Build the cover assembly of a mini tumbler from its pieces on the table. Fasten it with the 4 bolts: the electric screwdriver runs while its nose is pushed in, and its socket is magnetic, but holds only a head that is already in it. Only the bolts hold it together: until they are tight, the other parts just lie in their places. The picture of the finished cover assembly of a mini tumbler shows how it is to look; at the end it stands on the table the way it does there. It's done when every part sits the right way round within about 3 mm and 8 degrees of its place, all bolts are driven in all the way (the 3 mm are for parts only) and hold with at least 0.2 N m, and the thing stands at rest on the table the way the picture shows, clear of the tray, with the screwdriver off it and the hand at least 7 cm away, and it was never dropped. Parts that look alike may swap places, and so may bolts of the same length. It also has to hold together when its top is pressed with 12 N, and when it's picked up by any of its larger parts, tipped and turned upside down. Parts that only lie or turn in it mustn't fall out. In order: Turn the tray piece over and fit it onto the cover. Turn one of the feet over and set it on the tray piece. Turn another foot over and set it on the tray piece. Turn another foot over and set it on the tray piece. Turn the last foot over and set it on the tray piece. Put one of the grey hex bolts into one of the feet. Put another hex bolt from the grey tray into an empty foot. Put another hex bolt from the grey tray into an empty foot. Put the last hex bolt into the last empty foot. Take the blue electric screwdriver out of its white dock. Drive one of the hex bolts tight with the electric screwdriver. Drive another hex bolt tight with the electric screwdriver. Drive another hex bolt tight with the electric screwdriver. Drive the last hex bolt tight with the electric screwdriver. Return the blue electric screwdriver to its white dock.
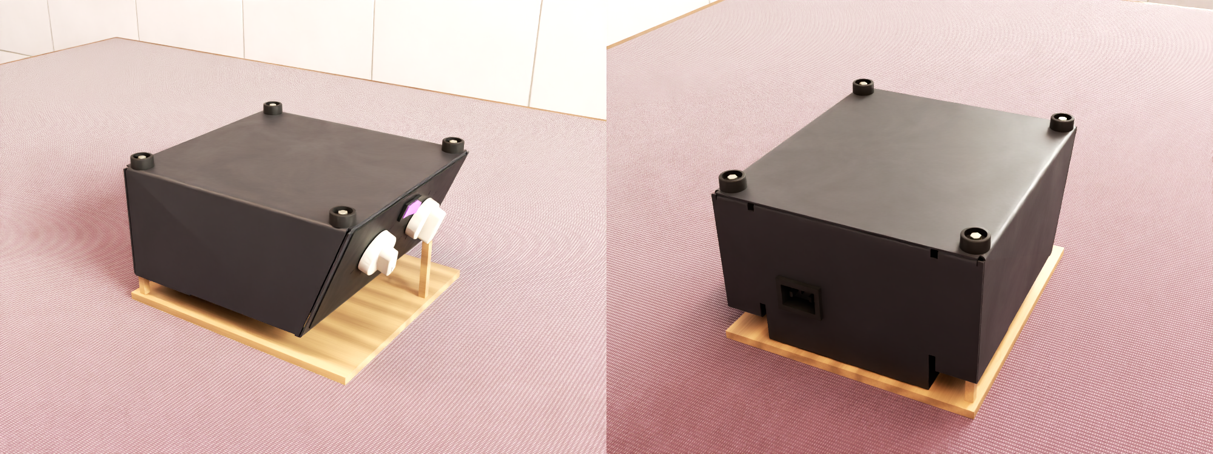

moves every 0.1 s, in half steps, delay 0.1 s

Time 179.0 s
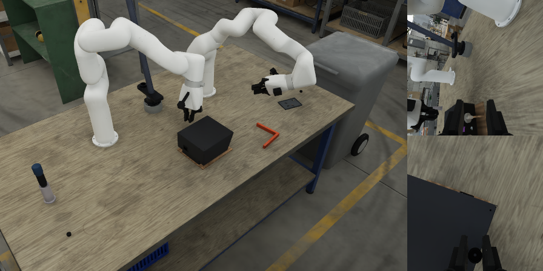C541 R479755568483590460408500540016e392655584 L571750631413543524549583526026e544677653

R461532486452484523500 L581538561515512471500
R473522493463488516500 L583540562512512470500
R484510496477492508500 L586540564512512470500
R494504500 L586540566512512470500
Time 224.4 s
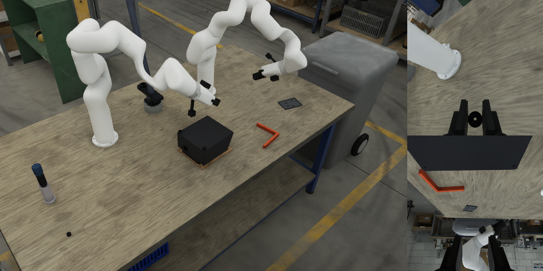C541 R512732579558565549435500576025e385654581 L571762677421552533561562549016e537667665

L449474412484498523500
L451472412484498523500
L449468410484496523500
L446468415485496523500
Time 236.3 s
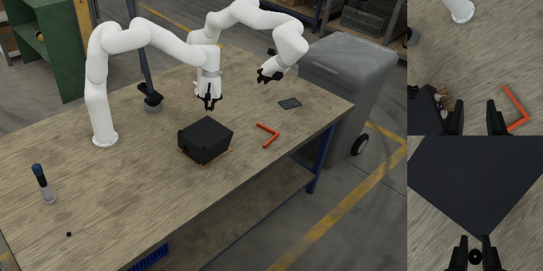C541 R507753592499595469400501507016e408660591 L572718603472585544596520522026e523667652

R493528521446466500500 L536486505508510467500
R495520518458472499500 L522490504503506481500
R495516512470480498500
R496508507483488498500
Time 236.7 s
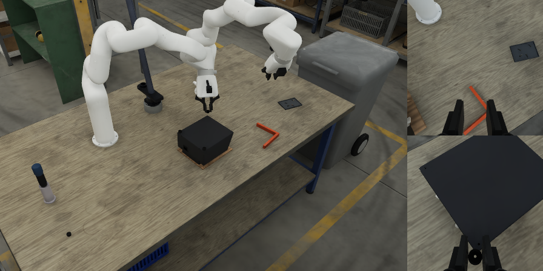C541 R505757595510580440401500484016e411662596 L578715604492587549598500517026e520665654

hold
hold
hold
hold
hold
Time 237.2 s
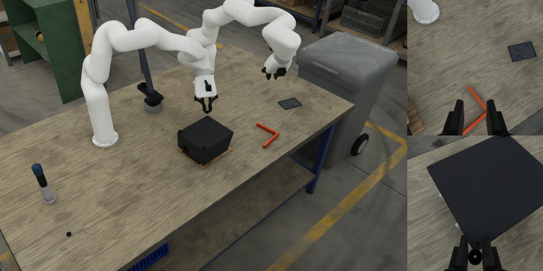C541 R505758596512577437402500481016e410662597 L578715604492587549599499517026e520665654

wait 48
R499502498
R498504492
R496508485
R496508478
R499510482
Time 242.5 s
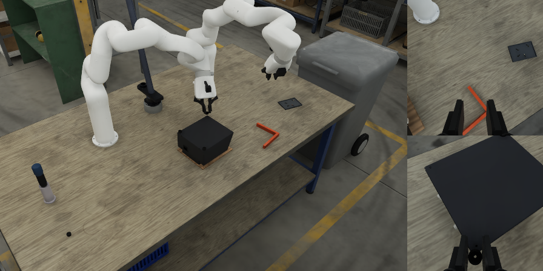C541 R504759594512576437402500481016e410662596 L578715604492587549599499517026e520665654

R499510490
R499510496
R500508500
R502504499500500500515
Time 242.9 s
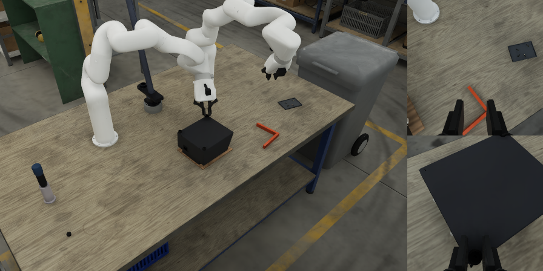C541 R504761592512577437402500481016e411662596 L578715604492587549599499517026e520665654

R502502499500500500507
hold
R500502500
hold
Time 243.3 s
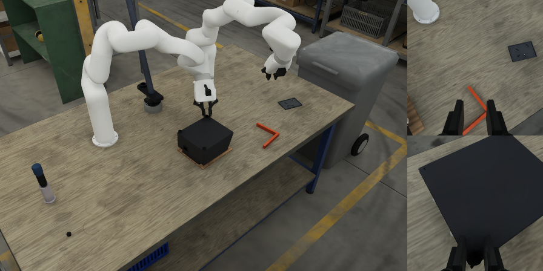C541 R505762592512577437402500481023e411662596 L578715604492587549599499517026e520665654

hold
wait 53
R500498500
R500492500
R497482497500502500500
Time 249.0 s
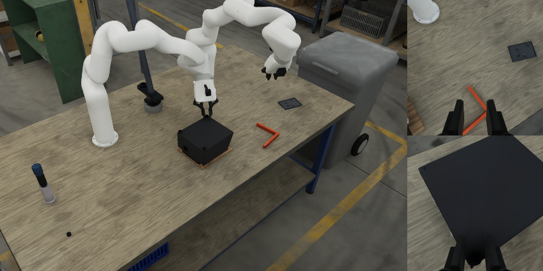C541 R504762592512577437402500481023e411662596 L578715604492587549599499517026e520665654

R489472491502504499500
R475470478502508499500
R455472458504512499500
R442478439506518498500
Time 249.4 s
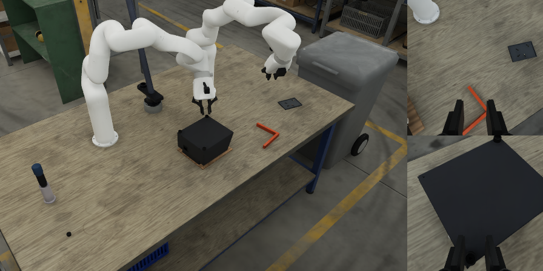C541 R500756588510577437401501486023e405659593 L578715604492587549599499517026e520665654

R434482425508522498500
R430490420510524499500
R426494421508524500500
R428496420508524498500
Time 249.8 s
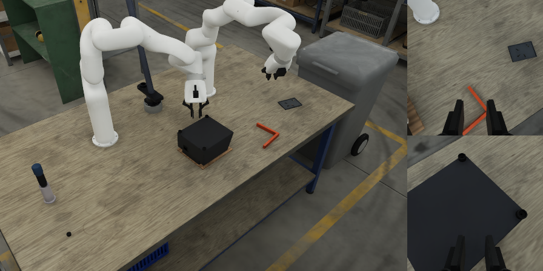C541 R488753574502581441400502500023e393655586 L578715604492587549599499517026e520665654

R425502423506524498500
R424504417506526500500
R422504418506526500500
R424502419506526498500
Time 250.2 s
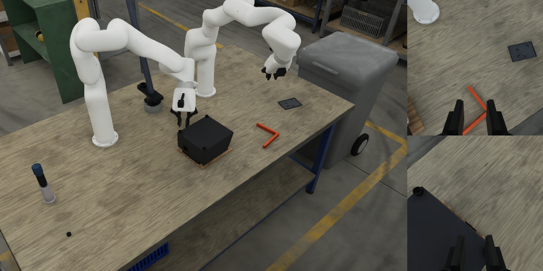C541 R474753557493583445401503517023e382654581 L578715604492587549599499517026e520665654

R427506422504526501500e457500481
R430510426504524501504
R428510424504526501500
R423510424502526501500
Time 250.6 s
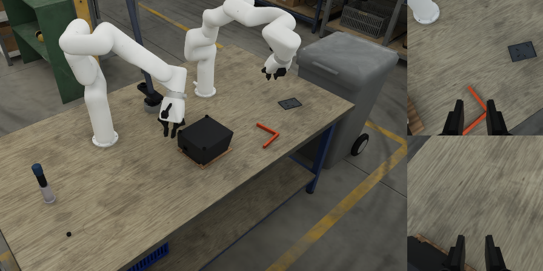C541 R459755541484585450406502534024e373654578 L578715604492587549599499517026e520665654

R425512423502524501500
R425516421502524501500
R424516419501526502500
R428516426501524502500e494502493
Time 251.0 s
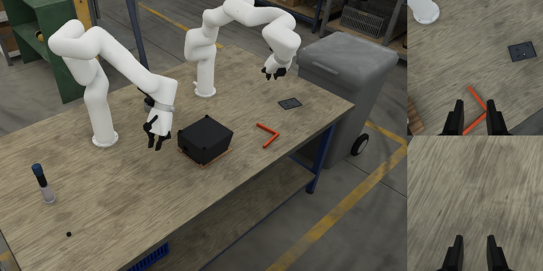C541 R442758522474586456415500552027e369654577 L578715604492587549599499517026e520665654

R425520421501526502503
R424522419501526502503
R424518419499524502503
R424514419499524502503
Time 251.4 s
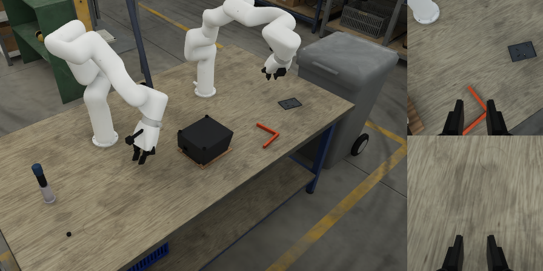C541 R429762508466586462424499565031e371654576 L578715604492587549599499517026e520665654

R425514421499526502496
R426516425499526502500
R426518425497524503500
R426522425497524505505
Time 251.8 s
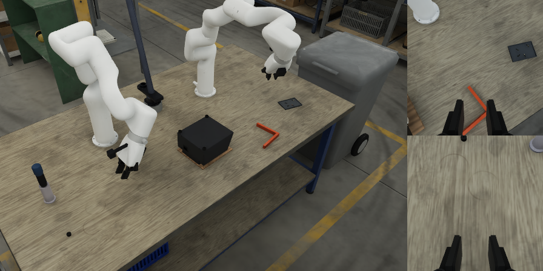C541 R412765489457585469439498579026e380654574 L578715604492587549599499517026e520665654

R430522426497524505514
R427522422497524505500
R426526419497524505500
R428530418495522505494e589538445
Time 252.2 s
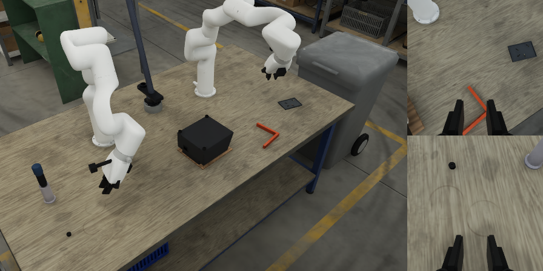C541 R398770473448582476454497589040e396658566 L578715604492587549599499517026e520665654

R428532420495522505500
R428532424495522505500
R428534426495522505500
R432536432495520505500
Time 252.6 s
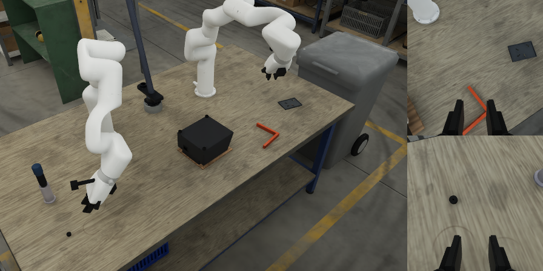C541 R385776458442580482467497595025e411668553 L578715604492587549599499517026e520665654

R439534438495518505500
R450530445495514505500
R469522463497510503500
R479514477496506501500
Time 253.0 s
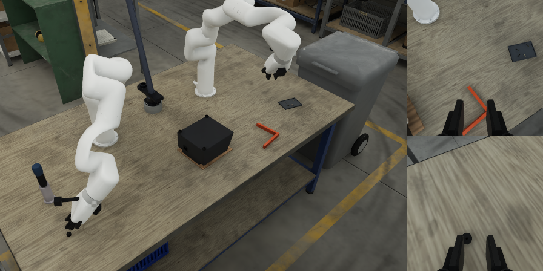C541 R374783446437577488479499598026e414678540 L578715604492587549599499517026e520665654

hold
hold
hold
hold
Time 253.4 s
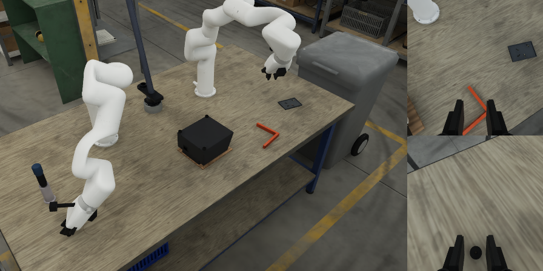C541 R372784444437577488481500598026e414679540 L578715604492587549599499517026e520665654

R500500500
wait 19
R500502500
R498508501
R498514501
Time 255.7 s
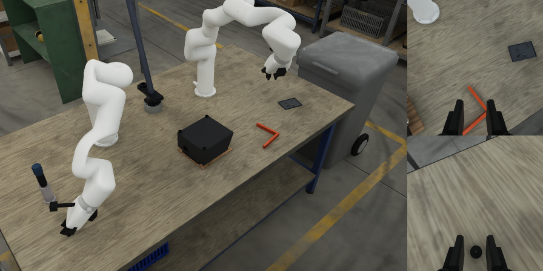C541 R372784444437577488481500598026e414679539 L578715604492587549599499517026e520665654

R496524501
R498530501
R497528503
R501516502500500500500
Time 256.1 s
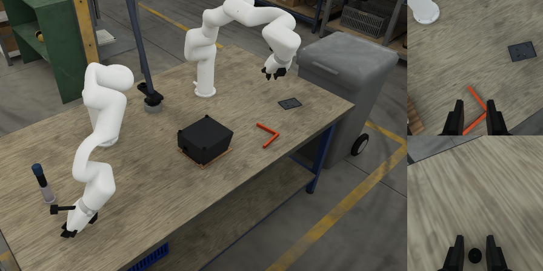C541 R371789444437577488481500598026e415682537 L578715604492587549599499517026e520665654

R500506500
hold
hold
R500502500500500500487
hold
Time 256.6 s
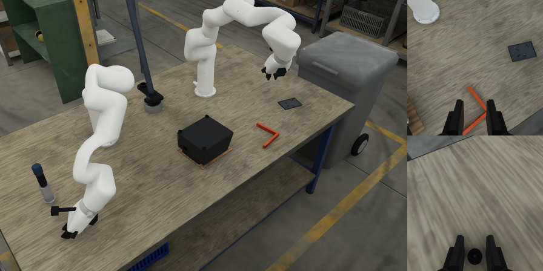C541 R371790444437577488481500598025e416682537 L578715604492587549599499517026e520665654

hold
hold
hold
R501502502500500500494
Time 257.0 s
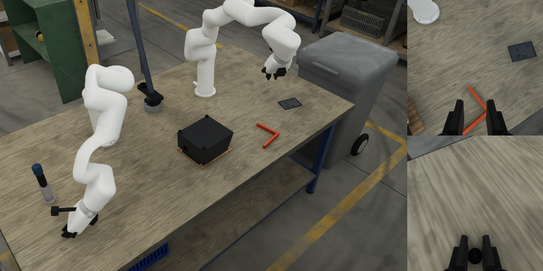C541 R371790444437577488481500598016e416682537 L578715604492587549599499517026e520665654

hold
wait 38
R500500500 L498500499501500502500
R501494502 L489502497500500506500
R503486503 L476506490499498513500
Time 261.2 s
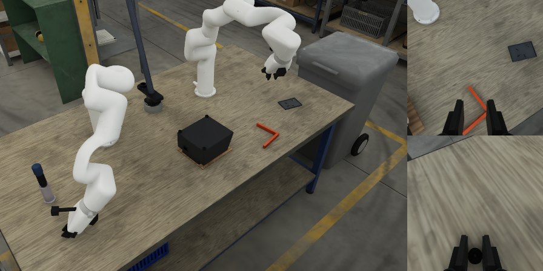C541 R371790444437577488481500598016e416682537 L578715604491587549599500517026e520666653

R511472509501498496500 L458508482497494519500
R524462520501496489500 L439514473493492529500
R543458536504494482500 L421518470492492538500
R561460550504492476500 L408520467491490544500
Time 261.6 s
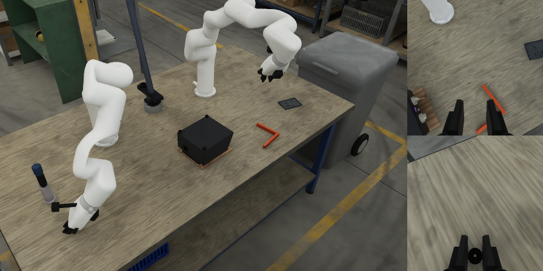C541 R375784447441580487479500598016e412675543 L569717599476586545597516520026e522667651

R568464558507492471500 L403522462491490544500
R569464562509492471500 L404520460489490544500
R568464566509490471500 L405518455487490545500
R573464569508490469500 L405516455487488545500
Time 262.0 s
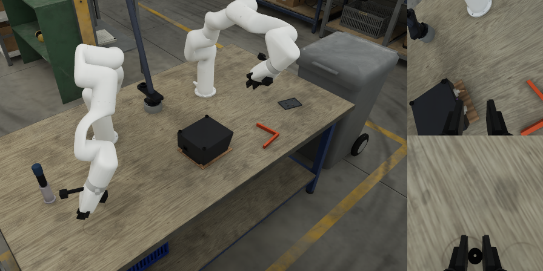C541 R388777460458590488473500596016e401662556 L549721591449578537586545524026e523668650

R568466568510490468500 L407514455487488545500
R575466569510490468500 L407514455485490545500
R573468571511490470500 L409514454485490544500
R571470570511490472500 L411514456484488542500
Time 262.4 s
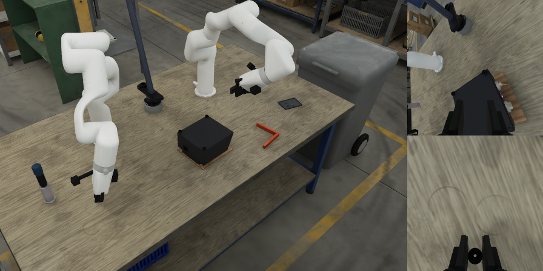C541 R403769474479597492466501594016e387656568 L531724581426562526567571523026e523669650

R573468569512490470500 L412516458482488542500
R580466573512490470500 L408516459483488544500
R578468574513490472500 L408516461482488542500
R580466573515490471500 L409520463482488542500
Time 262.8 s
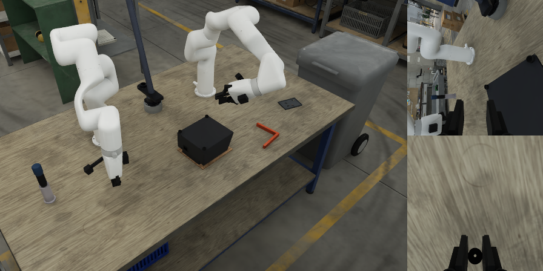C541 R417763490499600499459500591016e375654576 L513727572410540514542589517026e523669649

R577464570515490471500 L413518462481488543500
R577462568514490469500 L415516461480490541500
R579462568515490471500 L420514464481490536500
R575462569515490471500 L431510467485490529500
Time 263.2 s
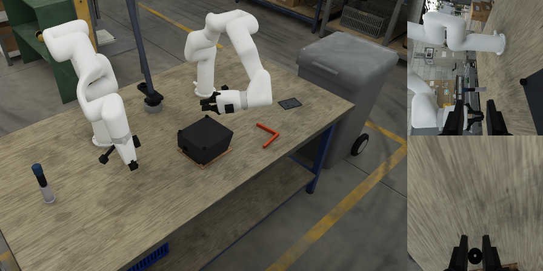C541 R433756505518598509453500588016e367654581 L496730564401515504515599506026e522672645

R577462568515490471500 L452508476489492522500
R577462568517490471500 L471504483494494514500
R574464567517488472500e478506494 L490502492
R570462566517490472500 L497500497
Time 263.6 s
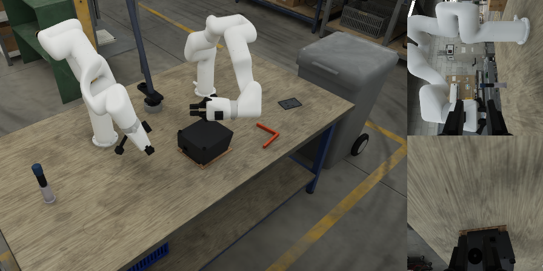C541 R448748519535591522446500584016e362655582 L488732559400502499502600499026e522674643

R570462566517490472500 L500500500500500500500
R572462565517490472500
R572460567520490474500 L500500500
R571458570520490474500
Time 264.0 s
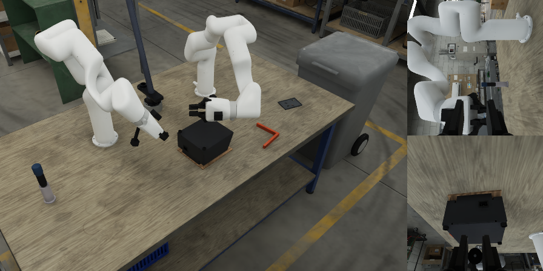C541 R462740533549580536440500580016e359656580 L487731559400502499502600499026e522674643

R566466561516492477500
R560472552515494479500e505500482
R541482535511496487500
R525486522508498490500
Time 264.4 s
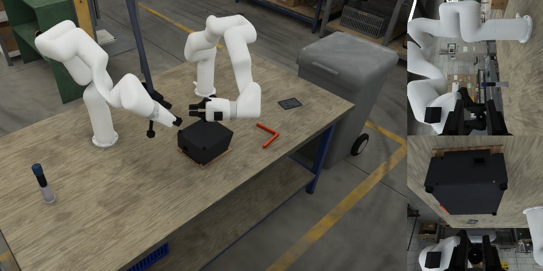C541 R475733547557566548435500576016e360656577 L487731559400502499502600499026e522674643

hold
hold
R500500500
hold
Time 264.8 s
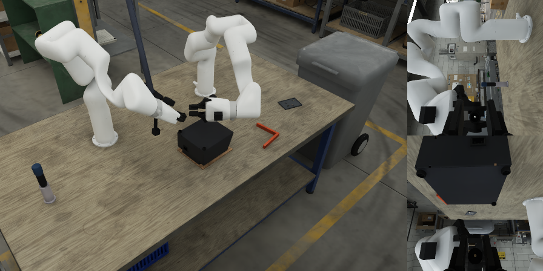C541 R476732548559564549435500576016e360656577 L487731559400502499502600499026e522674643

hold
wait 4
R499500498500498500500
hold
hold
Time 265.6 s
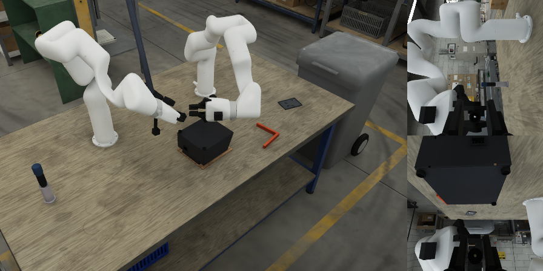C541 R476732548558564550435500576016e361656577 L487731559400502499502600499026e522674643

hold
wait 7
L495500495
L489500491
L480500487
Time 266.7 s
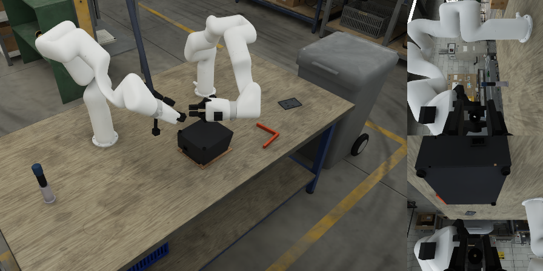C541 R476732548558564550435500576016e361656577 L486731557400502499502600499026e522674643

L478502481
L478502481
L481500484
L487498491
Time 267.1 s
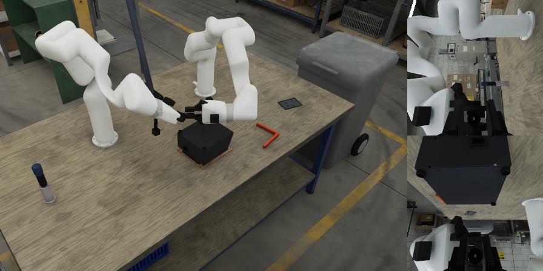C541 R476732548558564550435500576016e361656577 L482732554400502499502600499026e521675641

L492500494
hold
hold
L500498500500500500486
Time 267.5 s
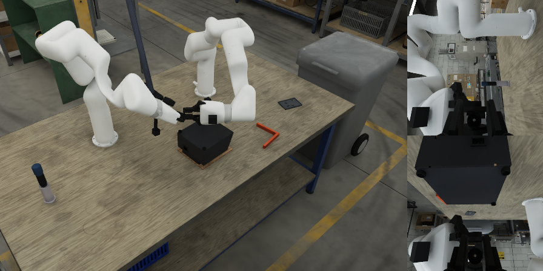C541 R476732548558564550435500576016e361656577 L481732553400502499502600499026e521675640

hold
hold
hold
hold
